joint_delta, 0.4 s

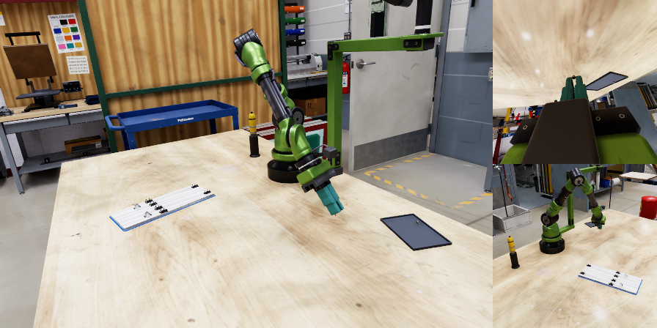R joints -16 32 51 130 25 9 97, 105 388 56, -22 53 -82, -93 -37 1, 6. Camera 621 1013 473, -38 -86 -33, -90 43 -8

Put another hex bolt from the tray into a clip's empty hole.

R159349108511389548939494
